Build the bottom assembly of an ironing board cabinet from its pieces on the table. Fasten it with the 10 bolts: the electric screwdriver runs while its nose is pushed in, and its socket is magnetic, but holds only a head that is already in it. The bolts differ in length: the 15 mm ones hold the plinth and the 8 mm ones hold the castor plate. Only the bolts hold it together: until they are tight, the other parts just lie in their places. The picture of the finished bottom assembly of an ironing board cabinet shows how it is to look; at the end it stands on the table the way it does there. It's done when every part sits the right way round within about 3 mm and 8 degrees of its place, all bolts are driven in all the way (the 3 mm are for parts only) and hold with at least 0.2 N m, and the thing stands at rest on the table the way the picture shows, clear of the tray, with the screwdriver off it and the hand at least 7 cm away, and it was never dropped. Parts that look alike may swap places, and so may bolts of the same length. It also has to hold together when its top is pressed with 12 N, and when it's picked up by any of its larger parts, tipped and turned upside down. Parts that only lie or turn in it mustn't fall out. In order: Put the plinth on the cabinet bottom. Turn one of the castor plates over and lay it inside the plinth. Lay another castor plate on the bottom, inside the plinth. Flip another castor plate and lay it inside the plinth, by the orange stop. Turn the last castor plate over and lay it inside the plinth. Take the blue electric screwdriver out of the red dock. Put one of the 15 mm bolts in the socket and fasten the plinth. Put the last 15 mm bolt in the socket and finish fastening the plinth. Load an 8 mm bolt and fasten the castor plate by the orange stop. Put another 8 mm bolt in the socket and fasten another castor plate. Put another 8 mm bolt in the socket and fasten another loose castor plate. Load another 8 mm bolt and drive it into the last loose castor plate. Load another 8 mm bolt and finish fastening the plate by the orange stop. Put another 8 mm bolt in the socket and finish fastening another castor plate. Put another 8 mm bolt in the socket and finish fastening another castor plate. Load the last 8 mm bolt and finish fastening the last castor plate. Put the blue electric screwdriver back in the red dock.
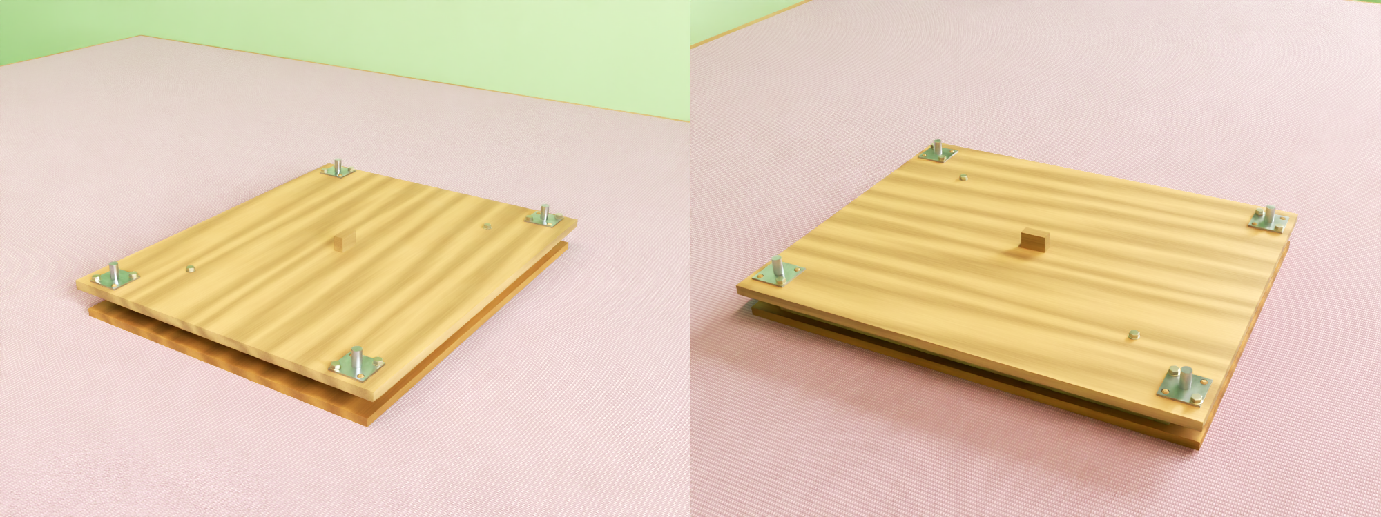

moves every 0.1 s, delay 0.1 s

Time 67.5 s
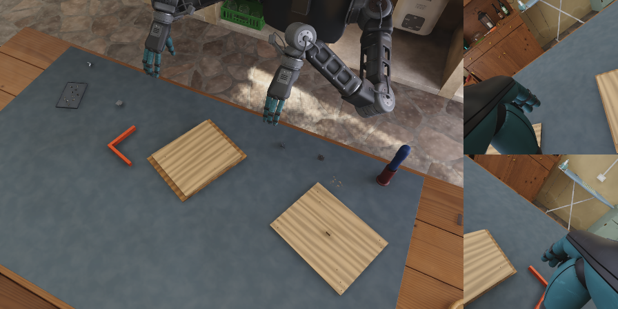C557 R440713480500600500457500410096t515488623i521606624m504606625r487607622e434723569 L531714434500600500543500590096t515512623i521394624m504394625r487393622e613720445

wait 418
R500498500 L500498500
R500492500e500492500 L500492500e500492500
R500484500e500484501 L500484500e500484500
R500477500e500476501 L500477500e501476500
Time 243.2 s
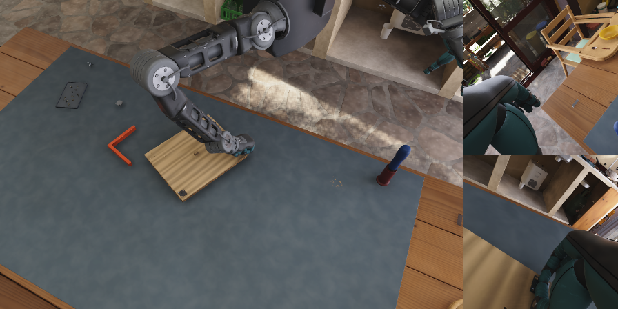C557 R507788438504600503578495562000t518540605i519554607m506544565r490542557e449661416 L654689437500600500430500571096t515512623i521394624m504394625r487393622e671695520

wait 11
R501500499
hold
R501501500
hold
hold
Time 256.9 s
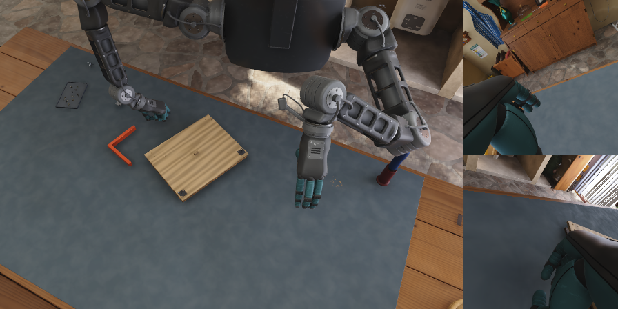C557 R420786479495600498596505527007t517531606i518564608m507543574r490540566e393652496 L539689354500600500510500599096t515512623i521394624m504394625r487393622e614694393

R459505526500476501500
R458503525501476500500e500502502
R457500525501476500500
R456498525502476499500
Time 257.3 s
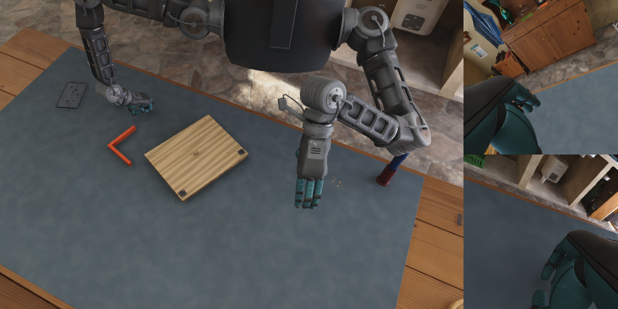C557 R402788489496600496581505558007t517531606i518564608m507543574r490540566e393653496 L539690354500600500510500599096t515512623i521394624m504394625r487393622e614694393

R456497525503477499500
R461498521503480498500
R468498517503483498500
R479498512502488499500
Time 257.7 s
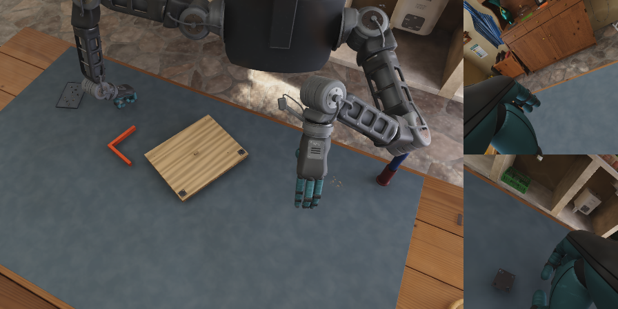C557 R385787499500600499559501580007t517531606i518564608m507543574r490540566e393653495 L539689354500600500510500599096t515512623i521394624m504394625r487393622e614694393

R488499508501493500500
R495500504501497500500
hold
hold
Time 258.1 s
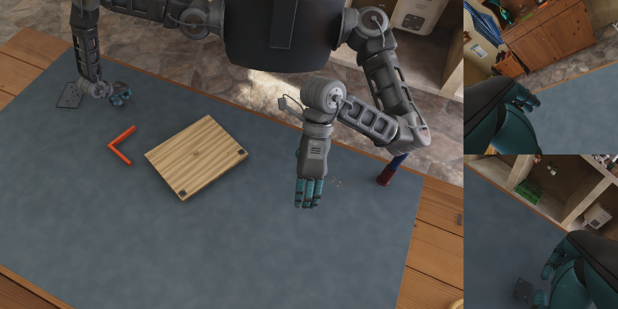C557 R381787502501600500552499586007t517531606i518564608m507543574r490540566e393654495 L539689354500600500510500599096t515512623i521394624m504394625r487393622e614694393

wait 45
Rt500502500i500498500
R499502500t500502499i500497499
R498505499500499501500t501508497i502493497m500500498r500500498
R498507499t501512494i502489494m500500497r500500497
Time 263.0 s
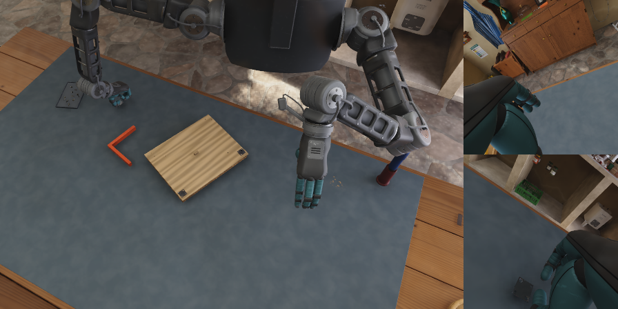C557 R381787502501600501552499586005t518532606i518562608m507543574r490540566e393654495 L539689354500600500510500599096t515512623i521394624m504394625r487393622e614694393

R498508500499499500500t501514493i502487493m500500497r500500497
R498507501t501508496i501493497m500500497r500500497
R499506500500499500500t501509496i501492497m500500497r500500497
R501505499m500500497r500500497
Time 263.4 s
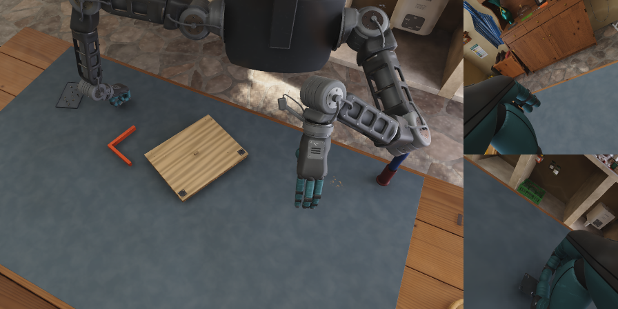C557 R380790502500600500551500586000t518542603i520553603m507543570r490540562e392657494 L539689354500600500510500599096t515512623i521394624m504394625r487393622e614694393

R502505499t501510495i500491496m500500497r500500497
R502503500t499495503i496505504m500500506r500500506
R502502500r500499506
R502502499i498504503r500500506
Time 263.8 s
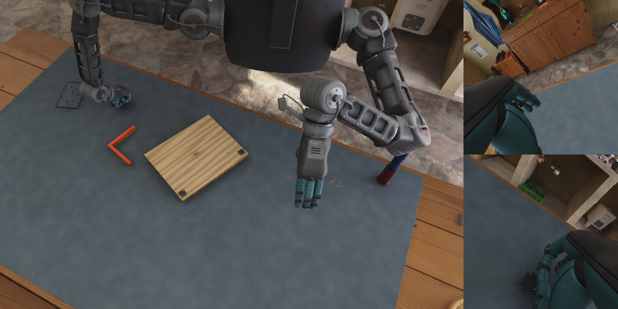C557 R380792502500600500550500587000t518542604i521552605m507543568r490540561e392659493 L539689354500600500510500599096t515512623i521394624m504394625r487393622e614694393

R502503498r500500502
R502503498t500499501i499501501
R502503498i499501501
R502502498
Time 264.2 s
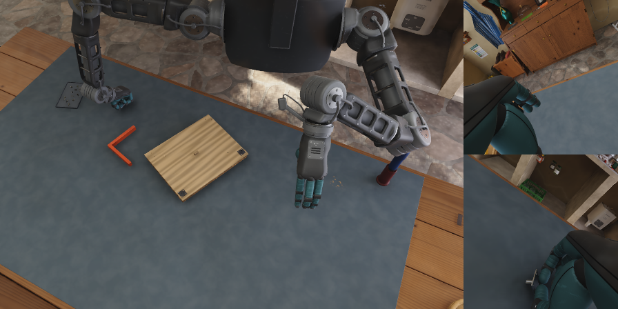C557 R381793501500600500550500587000t517538606i519556608m507543574r490540566e392659493 L539689354500600500510500599096t515512623i521394624m504394625r487393622e614694393

R502502498
R503502499
R503501499t500499500i500502500
R503497499
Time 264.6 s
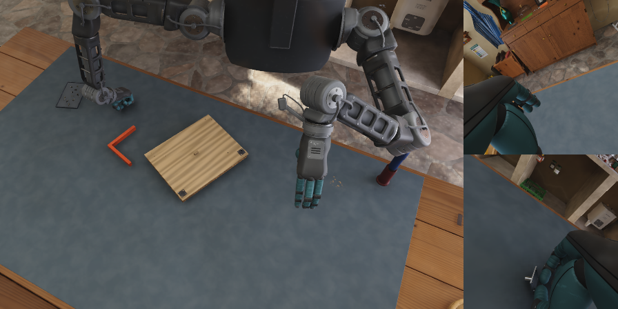C557 R382794500500600500550500587000t517537606i519556608m507543574r490540566e391660493 L539689354500600500510500599096t515512623i521394624m504394625r487393622e614694393

R502492498t500498500
R500486499499500499500t500494501i499505500
R499481500498500498500t500497500i499502500
R496483502496500493500t500494500i499505500
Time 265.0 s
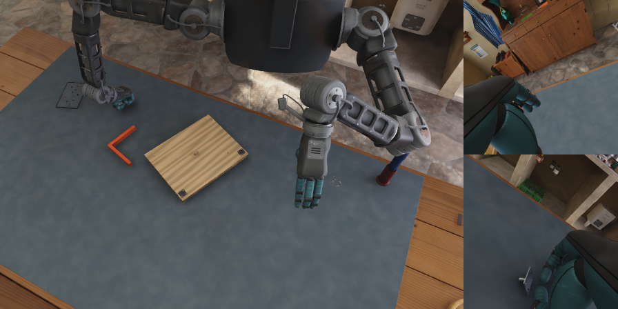C557 R383791500501600500550500587001t517535607i519559608m507543574r490540566e392657493 L539689354500600500510500599096t515512623i521394624m504394625r487393622e614694393

R493490504493500487500t500498500i500502500
R492497505491500483500t500496500i500504500
R492500505490500483500t500498500
R493501505490500483500t500496500i499504500
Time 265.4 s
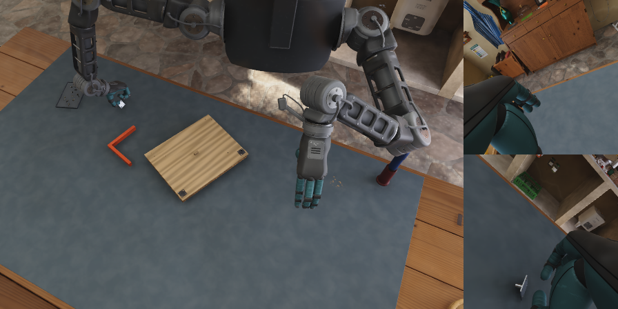C557 R381786501516598491550500587008t517530607i518564608m507543574r490540566e393655496 L539689354500600500510500599096t515512623i521394624m504394625r487393622e614694393

R493501506490500482500t500498500i499502500
R492501505490500482500t500497500i500503500
R492501504490500483500
R493502503491500485500t500498500
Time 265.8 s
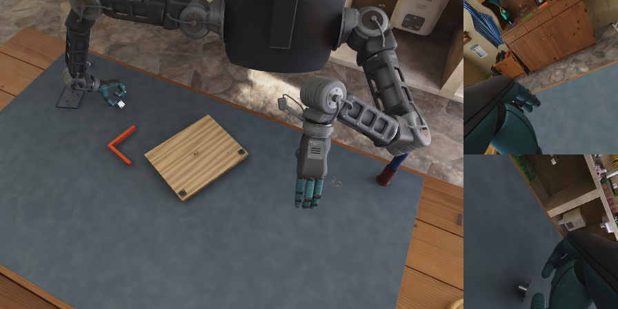C557 R379786502540589477551500586013t517527607i517567608m507543574r490540566e391663494 L539689354500600500510500599096t515512623i521394624m504394625r487393622e614694393

R494502503492500487500
R497501502495500491500
R499500501
hold
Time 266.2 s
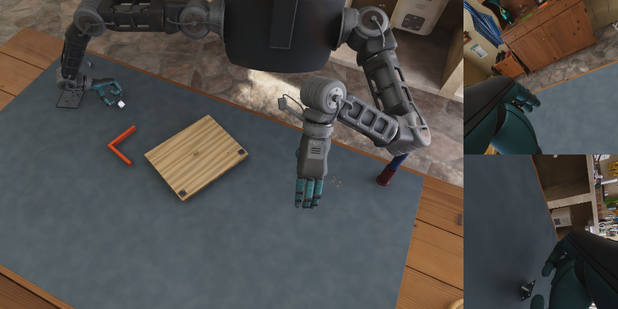C557 R377786503555577467551500586016t517525607i518569608m507543574r490540566e391674490 L539689354500600500510500599096t515512623i521394624m504394625r487393622e614694393

hold
hold
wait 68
R499502500500499500500
R498508501500497500500
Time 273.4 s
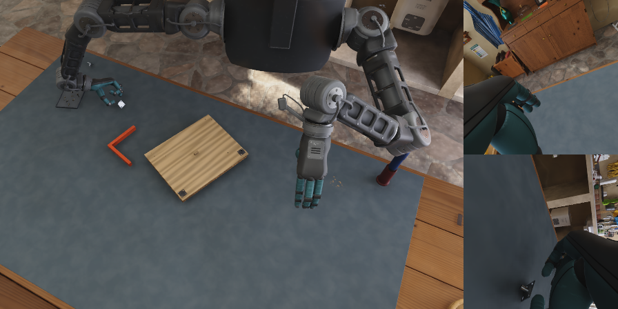C557 R377786503555576467551500586016t517525607i518569608m507543574r490540566e391674490 L539689354500600500510500599096t515512623i521394624m504394625r487393622e614694393

R497514501500495500500
R500515500500496500500
R503512498
R505508497500499500500
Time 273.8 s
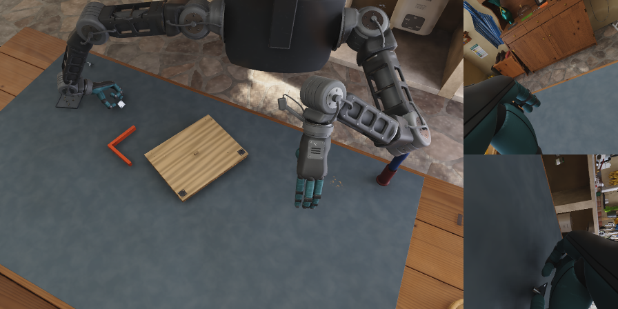C557 R377791503557576470546500589016t517525607i518569608m507543574r490540566e391679488 L539689354500600500510500599096t515512623i521394624m504394625r487393622e614694393

R506506497
hold
hold
hold
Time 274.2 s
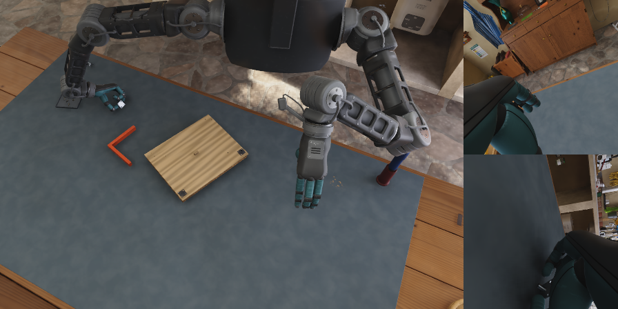C557 R379793502558576471546500589016t517525607i518569608m507543574r490540566e391680488 L539689354500600500510500599096t515512623i521394624m504394625r487393622e614694393

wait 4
R500501500t500503500i500497500
Rt500502499i500497499r500500499
Rt500503499i500496498m500500497r500500497
R500501499t500503499
Rt500502500m500500497r500500497
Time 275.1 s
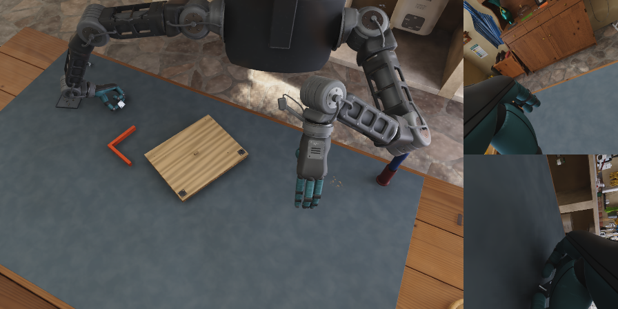C557 R379793502558576470546500589012t518527606i518566607m507543573r490540565e391680488 L539689354500600500510500599096t515512623i521394624m504394625r487393622e614694393

Rt500502500i500499500m500500497r500500497
Ri500499500m500500497
Rt500502499i500498500m500500497r500501498
Rt500502500m500501498r500501498
Ri500498500m500501498
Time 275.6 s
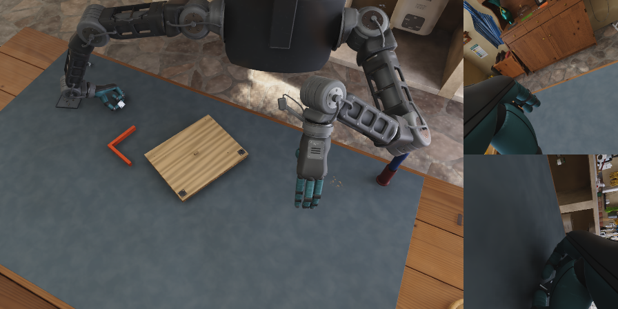C557 R379793502558576470546500589007t517531605i518563606m507544568r490541560e391681487 L539689354500600500510500599096t515512623i521394624m504394625r487393622e614694393

Rt500502500i500498500r500501499
R500501500
hold
Rt500502500i500498500
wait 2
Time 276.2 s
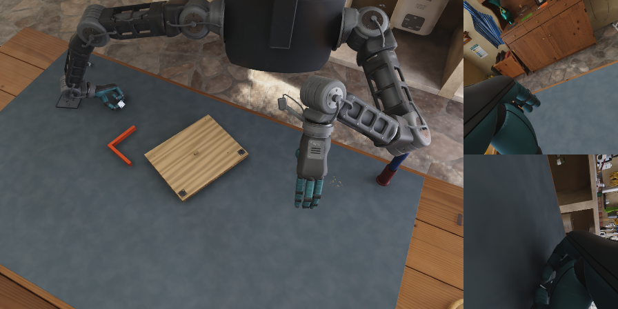C557 R379793502558576471546500589004t517534605i518560606m507544566r490542559e391681487 L539689354500600500510500599096t515512623i521394624m504394625r487393622e614694393

Ri500498500
hold
R500500500t500501500
Ri500498500
Rt500501500
Rt500502500i500498500
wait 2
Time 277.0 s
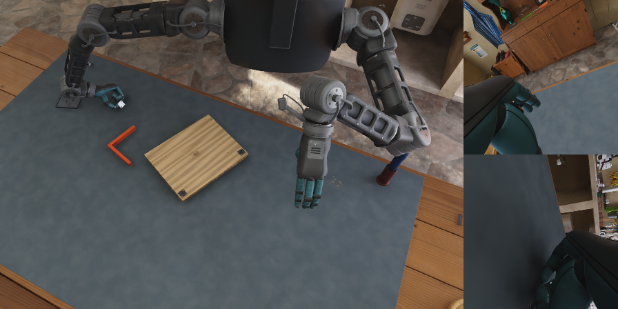C557 R379793502558576471546500589000t517536605i518558607m507544566r490542559e391680487 L539689354500600500510500599096t515512623i521394624m504394625r487393622e614694393

Ri500498500
Rt500501500
hold
Rt500501499
Rt500501499i500498499
R500499499502500503500
R501496500505500510500
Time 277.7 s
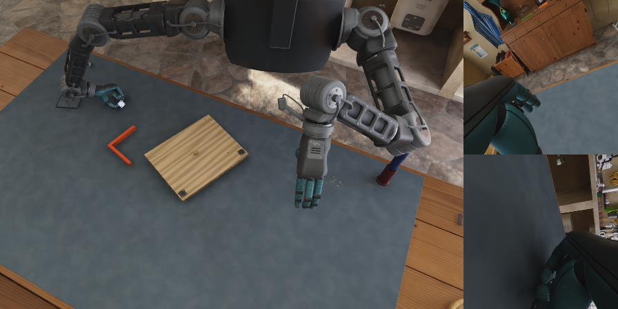C557 R379793502558576471546500589000t517538605i519557607m507544566r490542559e391680488 L539689354500600500510500599096t515512623i521394624m504394625r487393622e614694393

R501494500509500517500t500501500
R501494501511500522500i500499500
R501496499512500524500
R502497498512500524500
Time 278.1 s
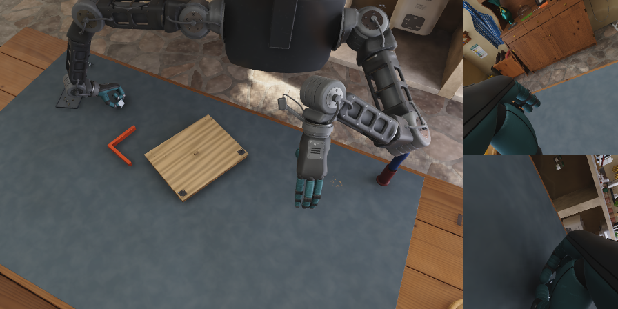C557 R378792503540590480546500589000t517538605i519556607m507544566r490542559e391668492 L539689354500600500510500599096t515512623i521394624m504394625r487393622e614694393

R501498498512500524500t500502500i500498500
R501498499512500524500
R501498500512501524500
R502499500512501524500t501502499i501498499
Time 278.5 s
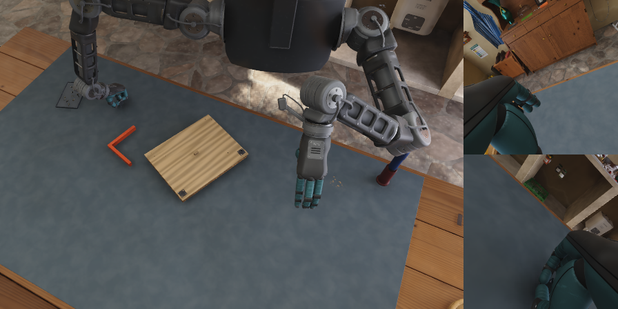C557 R378791503507600497545500589000t517539606i519556607m507544566r490542559e392659494 L539689354500600500510500599096t515512623i521394624m504394625r487393622e614694393

R501499500513500525500
R501500499513500525500
R501501499512500525500i500498499
R501501500512501524500t500502499
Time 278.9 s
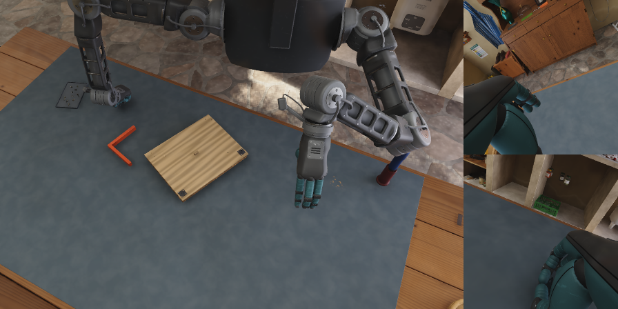C557 R377791504473595515545499589000t518539606i519555607m507544566r490542559e391660492 L539689354500600500510500599096t515512623i521394624m504394625r487393622e614694393

R501501500511501522500
R500503499509500518500
R500504499506500512500
R500502500503500506500
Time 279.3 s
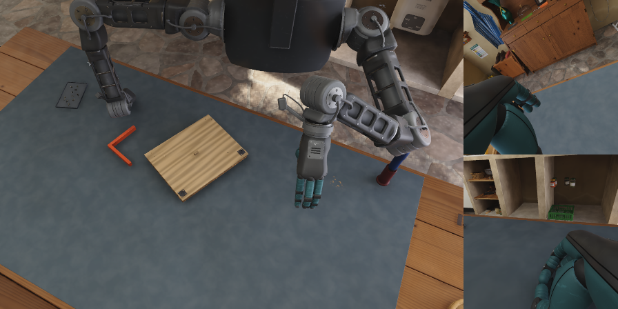C557 R376791504446579528546499589000t518539606i519555607m507544566r490542559e391669489 L539689354500600500510500599096t515512623i521394624m504394625r487393622e614694393

hold
Rt500501500i500499500
Rt500498500i500502500
Rt500496500i500504500
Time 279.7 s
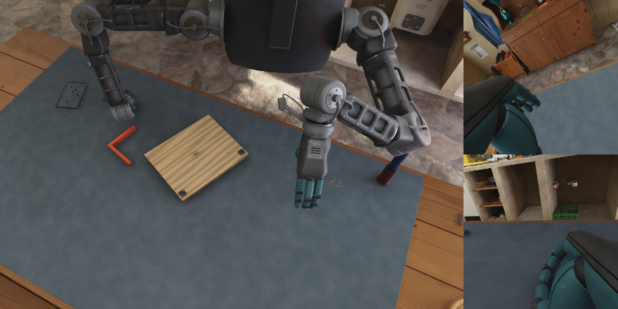C557 R376791504442575530546500589000t518539606i519555607m507544566r490542559e391672488 L539689354500600500510500599096t515512623i521394624m504394625r487393622e614694393

hold
Rt500497500i499503500m500500502r500499502
Ri499502500m500499505r500499504
Rt500498501m500500506r500499505
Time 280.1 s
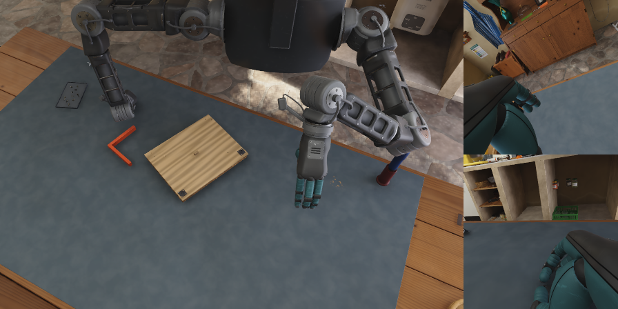C557 R376791504442576530546499589001t517535606i519559607m507544566r490541560e391672488 L539689354500600500510500599096t515512623i521394624m504394625r487393622e614694393

Rt500496501i499503501m500500505r500499504
Ri500503500r500500503
hold
Ri500501500m499500501
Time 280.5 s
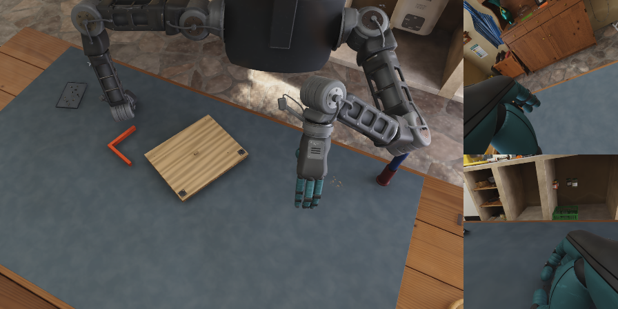C557 R376791504442576530546499589006t517531606i518562608m507544573r490540565e390672488 L539689354500600500510500599096t515512623i521394624m504394625r487393622e614694393

hold
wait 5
R500498500
R500491500499500499500
R500486499497500496500
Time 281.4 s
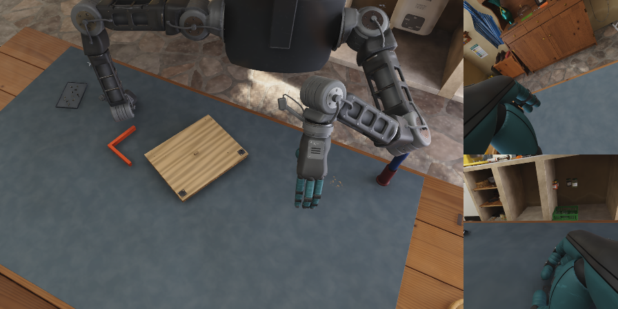C557 R376790504442576530546499589008t517531606i518563608m506544574r490541566e390672488 L539689354500600500510500599096t515512623i521394624m504394625r487393622e614694393

R502488498494500488500
R505494497490500480500
R506498497488500476500
R506500498488500475500e504480511
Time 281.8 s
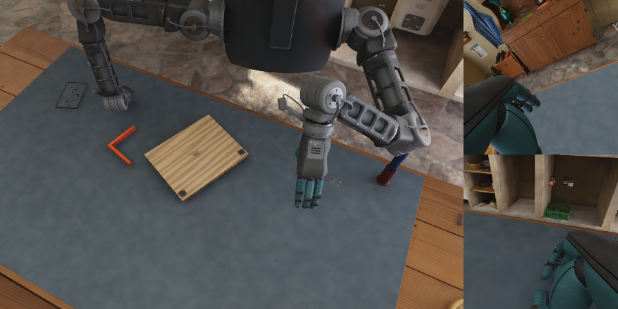C557 R378787503458588521546500589008t517531606i518563608m506544574r490541566e391662491 L539689354500600500510500599096t515512623i521394624m504394625r487393622e614694393

R505502498488500474500
R505502497488500476500
R503501497489500481500
R502501498492500486500
